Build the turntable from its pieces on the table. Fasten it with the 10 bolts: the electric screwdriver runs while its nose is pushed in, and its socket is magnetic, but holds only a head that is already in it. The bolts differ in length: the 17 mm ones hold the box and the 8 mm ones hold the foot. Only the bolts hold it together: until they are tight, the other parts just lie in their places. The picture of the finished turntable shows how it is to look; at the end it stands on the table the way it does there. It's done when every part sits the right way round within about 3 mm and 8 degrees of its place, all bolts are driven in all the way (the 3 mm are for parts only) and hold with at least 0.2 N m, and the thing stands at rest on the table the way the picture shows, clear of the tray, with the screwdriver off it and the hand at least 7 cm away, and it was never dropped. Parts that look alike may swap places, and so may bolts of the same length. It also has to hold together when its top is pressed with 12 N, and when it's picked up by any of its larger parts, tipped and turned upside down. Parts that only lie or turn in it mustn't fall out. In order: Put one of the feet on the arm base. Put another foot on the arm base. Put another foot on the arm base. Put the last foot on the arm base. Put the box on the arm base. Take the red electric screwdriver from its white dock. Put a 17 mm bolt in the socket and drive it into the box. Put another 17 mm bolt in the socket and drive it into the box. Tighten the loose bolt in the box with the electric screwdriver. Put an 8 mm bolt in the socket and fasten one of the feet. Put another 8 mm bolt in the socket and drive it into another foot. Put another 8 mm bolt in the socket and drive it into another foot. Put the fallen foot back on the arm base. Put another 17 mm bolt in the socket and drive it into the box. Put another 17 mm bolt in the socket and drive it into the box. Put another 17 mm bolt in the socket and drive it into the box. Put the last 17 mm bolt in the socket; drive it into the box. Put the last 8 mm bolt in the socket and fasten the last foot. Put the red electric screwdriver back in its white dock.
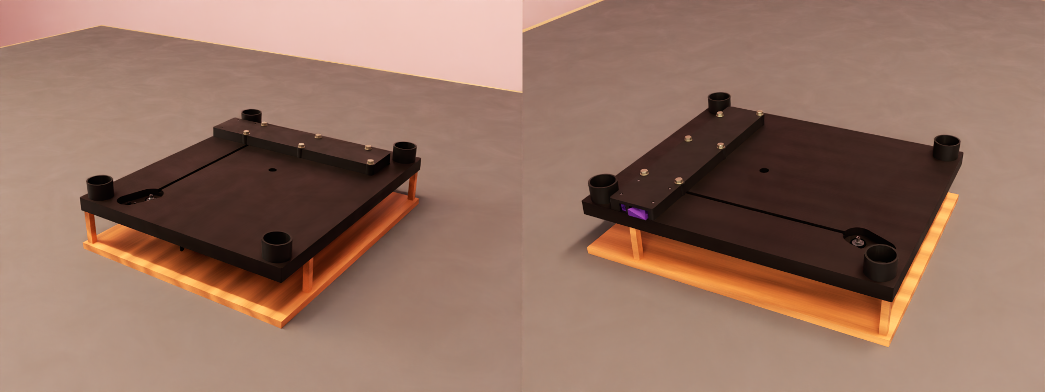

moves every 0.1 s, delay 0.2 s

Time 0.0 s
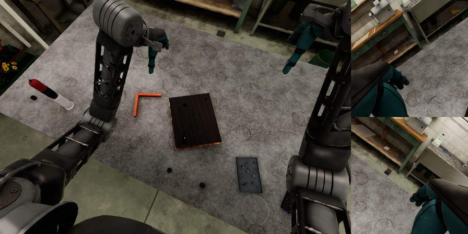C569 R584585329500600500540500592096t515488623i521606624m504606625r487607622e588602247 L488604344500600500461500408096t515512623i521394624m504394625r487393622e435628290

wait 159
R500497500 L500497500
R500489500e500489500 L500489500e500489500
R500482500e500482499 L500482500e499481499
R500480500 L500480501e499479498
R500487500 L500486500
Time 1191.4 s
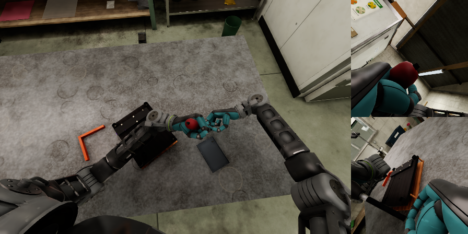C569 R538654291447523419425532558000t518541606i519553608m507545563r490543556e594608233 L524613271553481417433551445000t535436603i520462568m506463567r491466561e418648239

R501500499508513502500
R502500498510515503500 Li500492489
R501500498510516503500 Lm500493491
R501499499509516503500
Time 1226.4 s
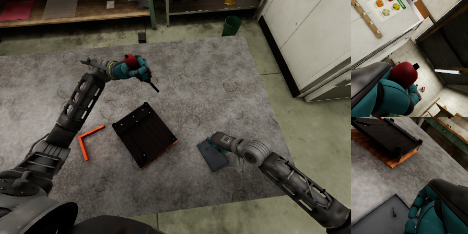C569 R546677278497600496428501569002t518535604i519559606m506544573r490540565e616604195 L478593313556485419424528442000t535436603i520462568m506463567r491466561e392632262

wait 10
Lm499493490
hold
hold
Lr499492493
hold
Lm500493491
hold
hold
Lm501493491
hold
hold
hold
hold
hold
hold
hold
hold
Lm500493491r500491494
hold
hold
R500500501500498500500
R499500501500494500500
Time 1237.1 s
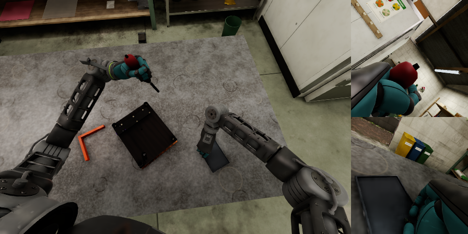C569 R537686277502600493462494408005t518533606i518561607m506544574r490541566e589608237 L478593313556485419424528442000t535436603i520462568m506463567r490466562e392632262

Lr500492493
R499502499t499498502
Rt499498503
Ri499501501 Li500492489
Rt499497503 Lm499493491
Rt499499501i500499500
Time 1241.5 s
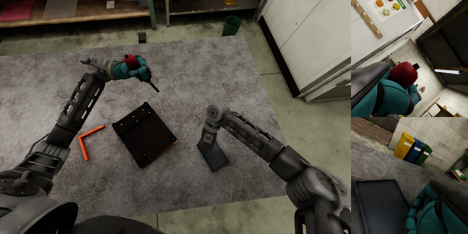C569 R537682277502600493461494408000t518541605i519554607m507545564r490543557e590607237 L478593313556485419424528442000t535436603i520462568m505463567r490466561e392632262

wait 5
Ri501495497
hold
hold
hold
hold
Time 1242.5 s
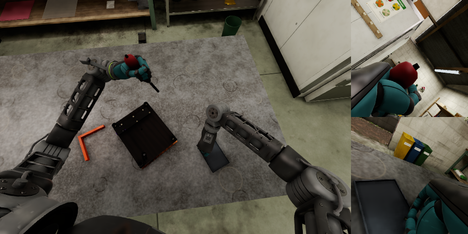C569 R537682277502600493461494408000t518541605i519554607m507545563r490543556e590607237 L478593313556485419424528442000t535436603i520462568m505463567r490466561e392632262

hold
Lm499493491
hold
hold
Li501492489m500493491
hold
hold
Lr500491494
hold
hold
Lm501493491
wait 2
R500499500
R500490501 Lr499492493
R499479502500501500500
R499477503498507497500
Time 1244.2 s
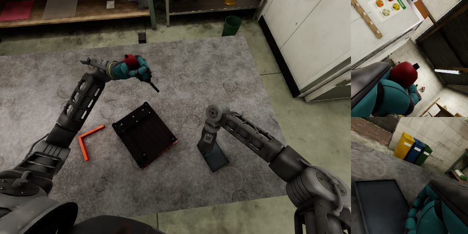C569 R537682277502600493461494408000t518541605i519554607m507545563r490543556e590607237 L478593313556485419424528442000t535436603i520462568m506463567r491466562e392632262

R500482504496513495500
R500489505495516494500
R500493505495517493500 Lm500493490
R499495505494518493500e499497503
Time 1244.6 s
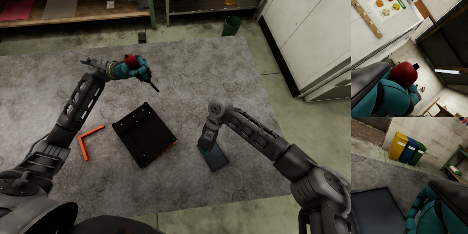C569 R537674278504599490452494412000t518541605i519554607m507545563r490543556e592604237 L478593313556485419424528442000t535436603i520462568m506463567r491466561e392632262

R499496506494518494500
R500496506494517494500
R501496505494517494500
R501497505493517495500
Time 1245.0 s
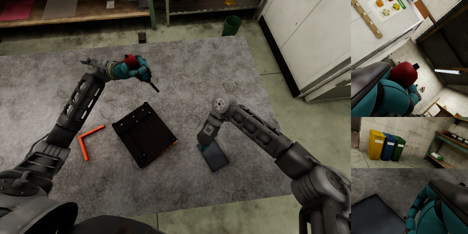C569 R537671279511597480430493429000t518541605i519554607m507545563r490543556e592603238 L478593313556484419424528442000t535436603i520462568m506463567r491466561e392632262

R501497505493517496500
R500497506493517496500
R501496506493517496500
R501497505492517497500e502499499
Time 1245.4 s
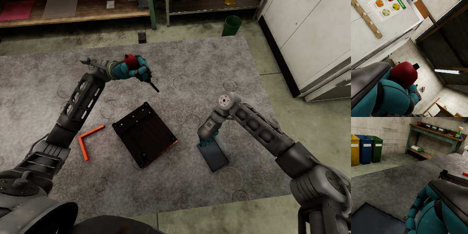C569 R537670281511594467414493449000t518541605i519554607m507545563r490543556e592604238 L478593313556485419424528442000t535436603i520462568m506463567r491466561e392632262

R501497505492518498500 Li501492488
R502496505492518498500
R503496505492517498500
R503496506492517499500
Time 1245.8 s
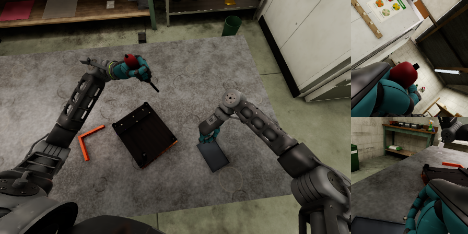C569 R537668283506589454404493474000t518541605i519554607m507545563r490543556e592604237 L478593313556485419424528442000t535436603i520462568m506463567r491466561e392632262

R502497506492517500500
R503498506492517500500 Li501492489
R503497505491517501500
R503497505491518502500e507501492 Lm499493491
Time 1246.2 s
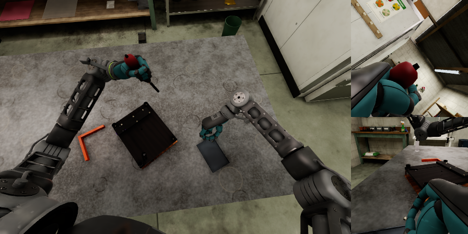C569 R538666285494583444400493500000t518541605i519554607m507545563r490543556e594605235 L478593313556485419424528442000t535436603i520462567m506463567r491466561e392632262

R502497505492518502500 L501499500
R503498504492517502500 L506501494501500499500
R502498503492517503500 L513504486502500498500
R503498503493517504500 L522508477502500497500m500493491
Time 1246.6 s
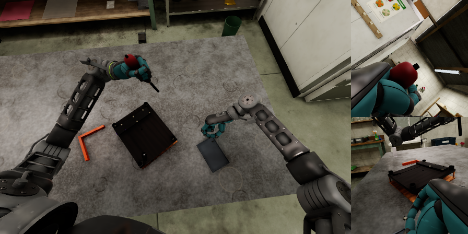C569 R538665287477575438404493527000t518541605i519554607m507545563r490543556e597606231 L478593313556485419424528442000t535436603i520462568m505463567r491466561e392632262

R504497503493517504500 L529510471503500496500
R504497503493518505500 L533511469503500496500e513513484
R503497503493518505500 L535511469503500496500m501493491
R503497503493517505500 L535511469503500496500
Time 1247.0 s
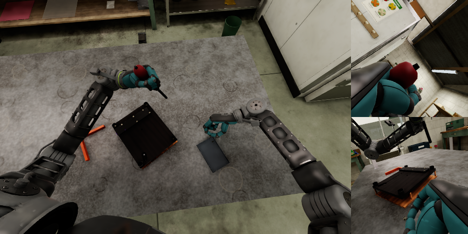C569 R539663288457566438414493551000t518541605i519554607m507545563r490543556e600608225 L487596304556484418425533442000t535436603i520462568m505463567r491466561e396637257

R503497503494517506500e510503481 L535511469503499495500
R503498503495517507500 L533511468503499495500
R503498502495518507500 L532511467504500496500e516509483
R502498502495518507500 L532512467504500496500
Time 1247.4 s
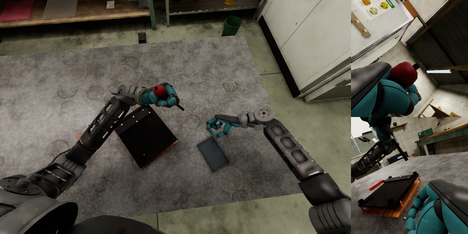C569 R539662290437556446431493572000t518541605i519554607m507545563r490543556e605610217 L502601291555483418428540443000t535436603i520462568m506463567r491466561e403642250

R502498502496517507500 L533513467503500496500
R502498502496517508500 L532514472502499496500
R501498501496517508500 L528515480502499497500
R500498502497515507500 L519514490502500499500m500493491
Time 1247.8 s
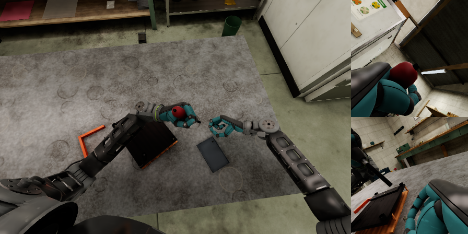C569 R540660291420545461453492588000t518541605i519554607m507545563r490543556e608613207 L516607276553482417431547445000t535436603i520462568m506463567r491466561e412646242

R501498502498512505500e500508481 L511511499
R500498502499507503500 L504506503
hold
hold
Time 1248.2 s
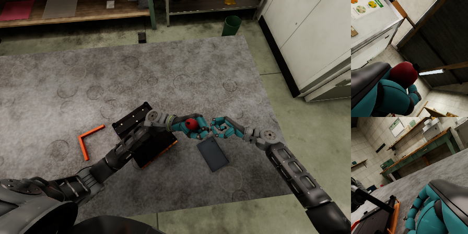C569 R540659293409535478474493596000t518541605i519554607m507545563r490543556e608616198 L525613271553481417433550445000t535436603i520462568m506463567r491466561e419648238

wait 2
L501500500501500500500
hold
L500499500
hold
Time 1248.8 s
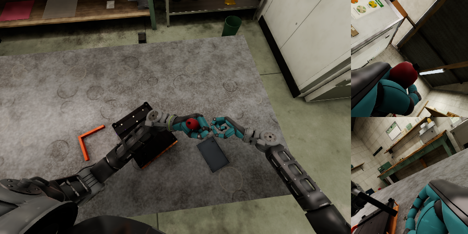C569 R539659293408534480476493597000t518541605i519554607m507545563r490543556e608616197 L525613271553482417433550445000t535436603i520462568m506463567r491466561e419648238

R500500500
hold
hold
Li502492490
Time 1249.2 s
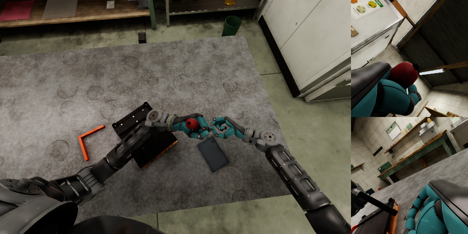C569 R540659293408534480476493597000t518541605i519554607m507545563r490543556e608616197 L525613271553482417433550446000t535436603i520462568m506463567r491466561e419648238

hold
hold
hold
hold
hold
Rt501505497 Li501492489
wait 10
Li501492489m499493491r500491494
hold
hold
hold
Lm500493491
hold
hold
Lr499492493
hold
Lm501493490
hold
hold
R500500500498497500500
R500499500496494499500
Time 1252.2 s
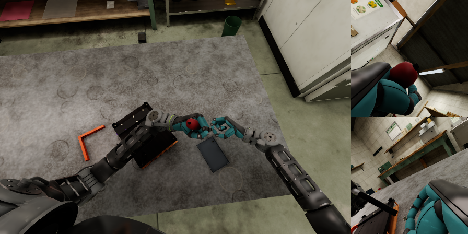C569 R540659293408534480476493597000t518541605i519554607m507545563r490543556e608616197 L525613271553482417433550446000t535436603i520462568m506463567r491466561e419648238

R499499502494490498500
R499499502492487497500
R499499501492486497500
R499499501492486497500
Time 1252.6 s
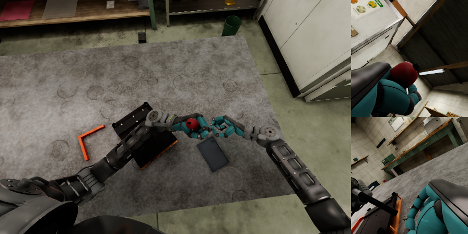C569 R539659292412534468466500594000t518541605i519554607m507545563r490543556e608615201 L525613271553482417433550446000t535436603i520462568m506463567r491466561e419648238

R499499501492485497500
R499499501492485497500
R499499501491485497500 Li500492489
R499499501491486497500 Lm500493490
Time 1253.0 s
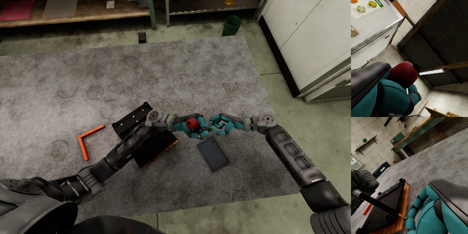C569 R539658292422532446447513584000t518541605i519554607m507545563r490543556e605612213 L525613271553482417433550446000t535436603i520462568m506463567r491466561e419648238

R499499501492486498500
R499499501492486498500
R499499501493488498500 Li501492489
R499500500495490498500
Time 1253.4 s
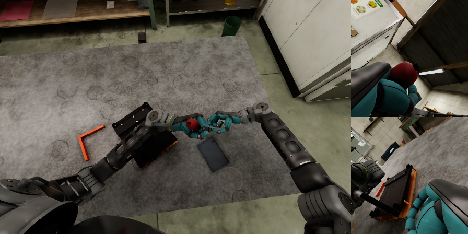C569 R540657291437526427431525568000t518541605i519553607m507545563r490543556e598610225 L525613271553482417433550446000t535436603i519462568m506463567r491466561e419648238

R500500500497494498500
hold
R500500500500500500500
Li502492489
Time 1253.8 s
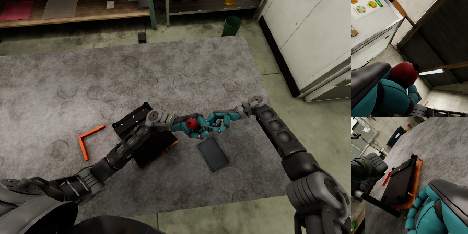C569 R540657291447522418425531558000t518541605i519553607m507545563r490543556e592609234 L525613271553482417433550446000t535436603i520462568m506463567r491466561e419648238

R500500500
hold
hold
hold
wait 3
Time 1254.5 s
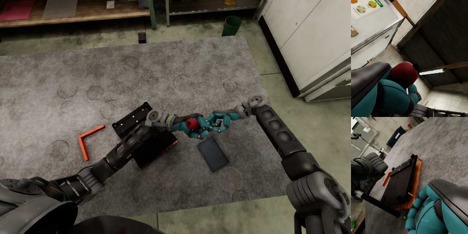C569 R540657291446522419425531558000t518541605i519553607m507545563r490543556e592609234 L525613271553482417433550446000t535436603i520462568m505463567r491466561e419648238

Li501492489
Lm499493491
hold
Rt502505497
hold
Lm500493491
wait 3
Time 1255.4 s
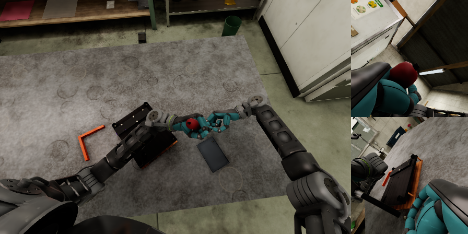C569 R540657291446522419425531558000t519541605i519553607m507545563r490543556e592609234 L525613271553482417433550446000t535436603i520462568m505463567r491466561e419648238

Rt500505497 Lm501493491
hold
hold
hold
hold
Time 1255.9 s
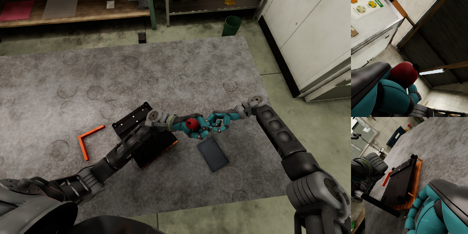C569 R540657291446522419425531558000t519541605i519553607m507545563r490543556e592609234 L525613271553482417433550446000t535436603i520462568m506463567r491466561e419648238

R500499500
R500496501
R499494501500500499500
hold
R499498500
R499498500
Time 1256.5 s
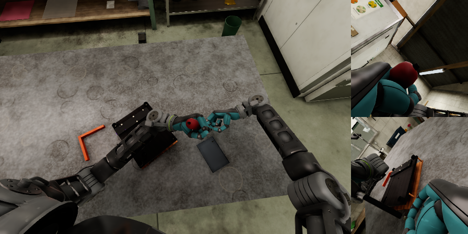C569 R540656291446522419425531558000t519541605i519553607m507545563r490543556e592608234 L525613271553482417433550446000t535436603i520462568m506463567r491466561e419648238

R499498500
R499499500 Lm500493490
R499499500
R499499500
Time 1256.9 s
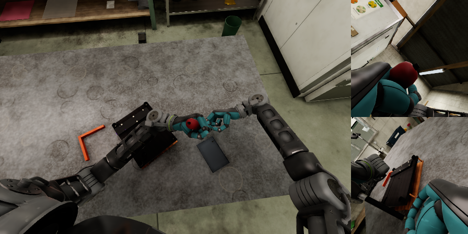C569 R539655291447523419425531558000t519541605i519553607m507545563r490543556e593608233 L525613271553482417433550446000t535436603i520462568m506463567r491466561e419648238

R499498500e502497501
hold
R499499500
R499499500
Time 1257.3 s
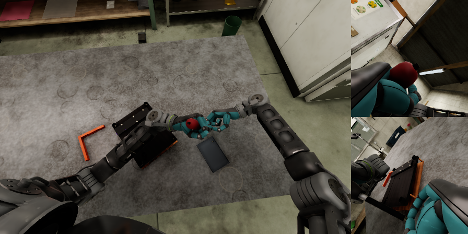C569 R539654291447522418425531558000t518541605i519553607m507545563r490543556e593608234 L525613271553482417433550446000t535436603i520462568m506463567r491466561e419648238

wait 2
Lm499493491
R501499499
R500500499
R498501501
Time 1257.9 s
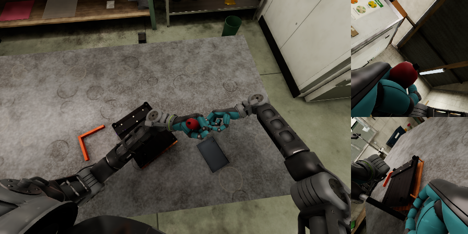C569 R539654291447523419425531558000t518541605i519554607m507545563r490543556e593607234 L525613271554482417433550446000t535436603i520462568m505463567r491466561e419648238

R497501502
R500499500
R501499498 Lm500493491
R499500499
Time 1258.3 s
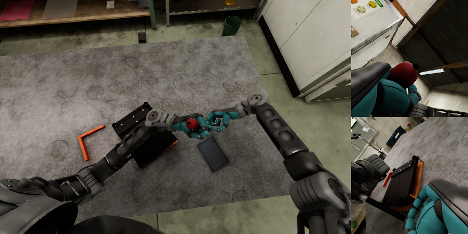C569 R538654291447522419425531558000t518541605i519553607m507545563r490543556e593608234 L525613271554482417433550446000t535436603i520462568m505463567r491466561e419648238

hold
R500500500 Li500492489m501493490
R501500499
R499500500
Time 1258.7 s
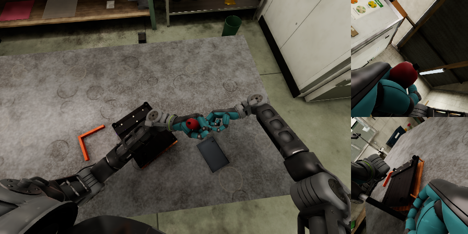C569 R538654291447522418425531558000t518541605i519554607m507545563r490543556e593608233 L525613271554482417433550446000t535436603i520462568m505463567r491466561e419648238

Li501492489
R500499500
R501498499
R499500500
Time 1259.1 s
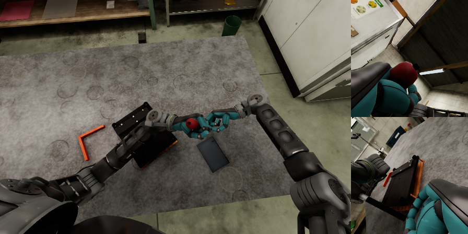C569 R538655291447523418425531558000t518541605i519553607m507545563r490543556e593608233 L525613271553482417433550446000t535436603i520462568m506463567r491466561e419648238

hold
R499500501
hold
R501499500
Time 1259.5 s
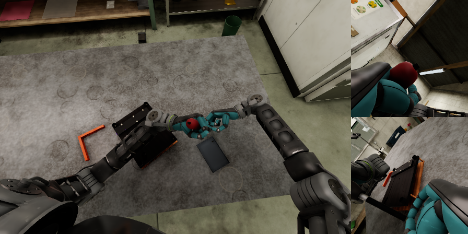C569 R538655291447522419425531558000t518541605i519553607m507545563r490543556e593608233 L525613271554482417433550445000t535436603i520462568m506463567r491466561e419648238

Lm500493491
Li502492489
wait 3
Li501492489
R500500500501502501500
R500500499505508502500
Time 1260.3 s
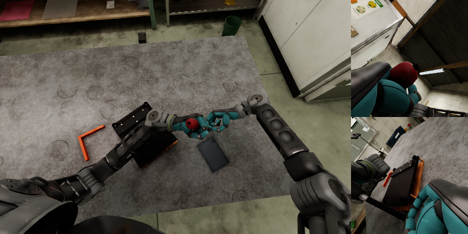C569 R538654291447523419425531558000t518541605i519554607m507545563r490543556e593608233 L525613271553482417433550446000t535436603i520462568m506463567r491466561e419648238

R501500498508513502500
R502499497509516503500
R501499498509516503500e522503467
R501499499509516503500
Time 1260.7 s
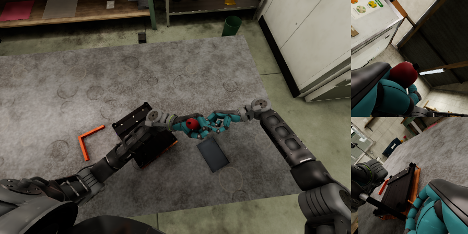C569 R538655291436527428433524570000t518541605i519554607m507545563r490543556e598609227 L525613271553482417433550446000t535436603i520462568m506463567r491466561e419648238

R501500500510516503500 Lm499493491
R501500499510516503500
R501500498509516503500
R501500498509516504500
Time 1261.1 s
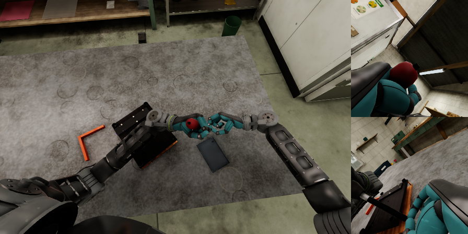C569 R538655291420533450450510586000t518541605i519553607m507545563r490543556e606611213 L525613271553482417433550446000t535436603i520462568m505463567r491466561e419648238

R501501499509516504500
R500500499509516503500 Lr499491494
R500500499510516503500 Lm500493490
R500500499510516503500
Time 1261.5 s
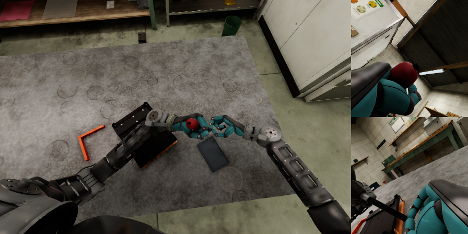C569 R537655292409534475472496596000t518541605i519553607m507545563r490543556e609614200 L525613271553482417433550446000t535436603i520462568m505463567r491466561e419648238

R499501499509516504500e488519469 Li501492489
R499501499509516504500 Lm501493490
R499501499509516503500e476526467
R500500499510516503500
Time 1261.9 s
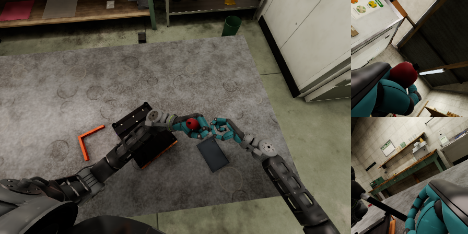C569 R537655293405531502496481598000t518541605i519553607m507545563r490543556e607620187 L525613271553482417433550446000t535436603i520462568m505463567r490466562e419648238

R499500499510516504500e462530469
R499500499509516504500e455530470
R498500499509516503500
R498500499510516503500
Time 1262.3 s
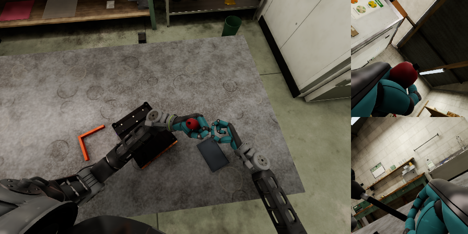C569 R537654293407525528520468593000t518541605i519553607m507545563r490543556e595631173 L525613271553482417433550446000t535436603i520462568m506463567r490466562e419648239

R499500499510516503500
R499500499510516504500
R499500499508514503500
R498500499504508502500t501506497
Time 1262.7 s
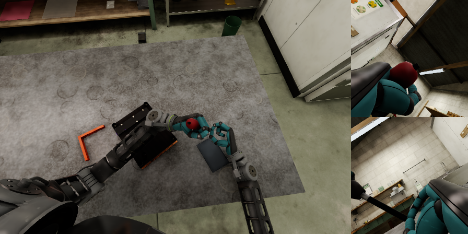C569 R538654293416516552542457580000t518541605i519553607m507545563r490543556e573642163 L525613271553482417433550446000t535436603i520462568m506463567r490466562e419648239

hold
R501499501501500500500
R500499501 Lr500492493
Lm500493491
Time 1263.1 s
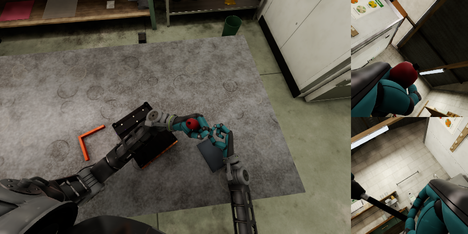C569 R538654293422511561551454573000t518541605i519553607m507545563r490543556e558645160 L525613271553482417433550445000t535436603i520462568m506463567r490466562e419648238

hold
hold
hold
Lr499492493
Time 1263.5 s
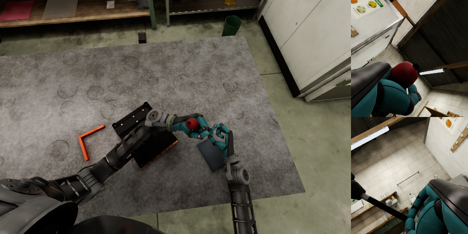C569 R538654294422510561551453572000t518541605i519553607m507545563r490543556e558645160 L525613271553482417433550446000t535436603i520462568m506463567r491466561e419648238

hold
R500499500498496499500
R500499501494490498500
R501499502492486497500
R501499502491484497500
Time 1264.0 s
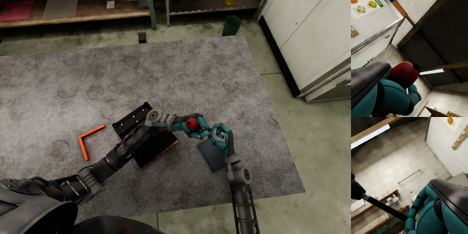C569 R537654293419512558547455576000t518541606i519553607m507545563r490543556e560645160 L525613271554482417433550445000t535436603i520462568m506463567r491466561e419648238

R500499501490484497500
R500500501490484497500 Lm499493491
R500500501490484497500
R500500501491484496500
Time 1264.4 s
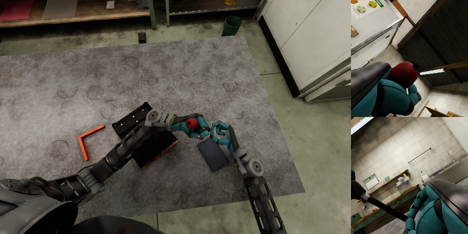C569 R537654293409522535526465590000t518541606i519553607m507545563r490543556e582638167 L525613271554482418433550445000t535436603i520462568m506463567r491466561e419648238

R500499502491484496500e531478528
R500499502490484497500 Lr499491494
R501499502490484497500
R500500501491484496500 Lm500493490
